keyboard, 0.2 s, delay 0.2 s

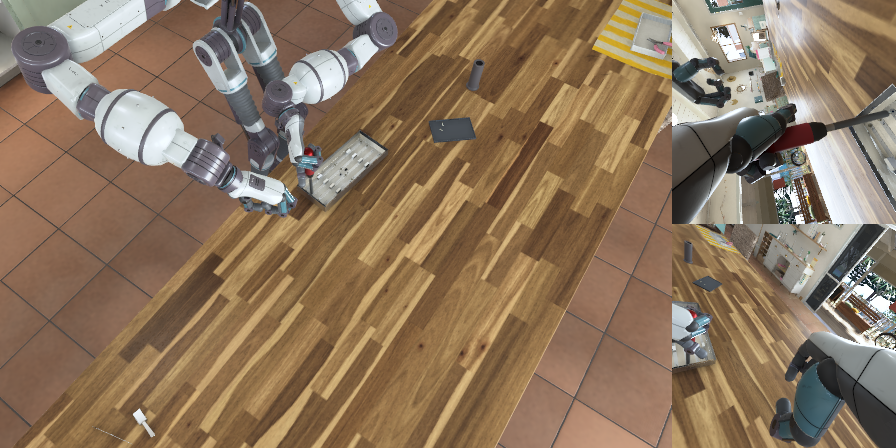R -169 1185 745, 0 100 0, 100 0 -8, 17, tips 25 32 133, 26 85 135, 9 55 93. L -17 1282 967, 89 37 -28, 28 6 96, 0, tips 85 -117 98, 31 -41 84, 7 -42 72. Base. Camera 1469, 0 86 51, 100 0 0

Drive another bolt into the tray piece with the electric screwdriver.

L> f1
